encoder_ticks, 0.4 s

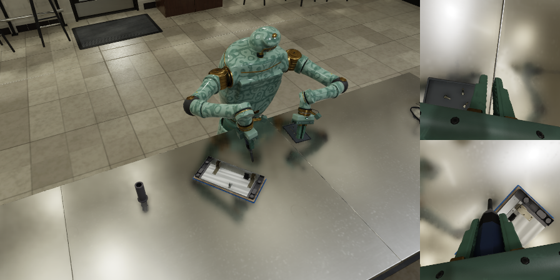R joints 117 53 -80 88 147 -123 -12, 584 -293 180, 1 21 -98, 100 4 1, 30. L joints 95 31 -77 116 -146 98 50, 544 45 62, 34 -27 -90, -9 -96 25, 11. Torso joints 149. Base. Camera 1472 -873 1192, -67 29 -68, 41 91 -2
3377,2653,1139,3046,3720,652,1913,30,3132,2403,1169,3369,391,3160,2621,11,149,0,0,2048

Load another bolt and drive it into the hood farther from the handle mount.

3405,2743,1115,3041,3713,545,1880,0,3150,2367,1170,3328,386,3376,2892,10,149,0,0,2048
